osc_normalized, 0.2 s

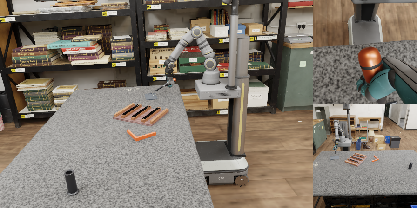R 400 -85 84, 41 -65 -64, -49 43 -75, 0, tips 13 31 102, 17 37 103, 5 37 101. Base. Camera 449 2038 743, 3 -93 -36, -100 -1 -6

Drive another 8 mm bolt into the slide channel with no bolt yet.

[0.000, 0.001, -0.036, 0.000, 0.000, 0.000, 1.00, 0.000, 0.000, 0.000, 0.000, 0.000, 0.000, 0.000, 0.000, 0.000, 0.000, 0.000, 0.000]
